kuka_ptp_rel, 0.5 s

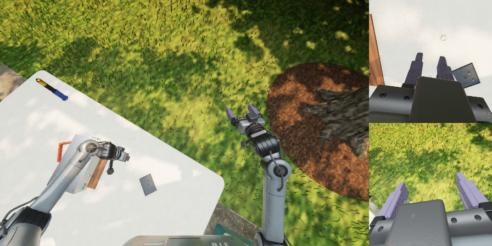R joints -15 7 9 129 -28 -45 22, 506 -249 1184, 89 15 -43, 17 -99 0, 94. L joints 1 46 -26 90 -66 -43 76, 331 364 878, 0 -1 -100, -27 -96 1, 30. Torso joints 650. Base. Head 0 69. Camera 216 0 1757, 36 0 -93, 0 -100 0

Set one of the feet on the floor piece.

R: PTP_REL {A1 0.00, A2 -0.03, A3 -0.05, A4 -0.02, A5 0.07, A6 0.00, A7 -0.07}
L: PTP_REL {A1 4.05, A2 -8.71, A3 -8.30, A4 -14.99, A5 15.39, A6 -0.50, A7 -13.62}
